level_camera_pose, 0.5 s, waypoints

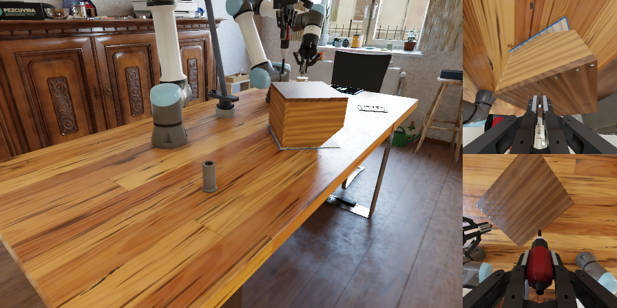R 209 67 1232, 0 100 0, -59 0 -80, 30. L 328 225 1377, -24 84 -49, 90 1 -43, 6. Camera 489, 0 43 90, 100 -1 0
R552517558500600500441500420030 L582556594476584451590501457006

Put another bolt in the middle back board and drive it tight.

R552517558500600500441500420020 L581560593476583450590500456000
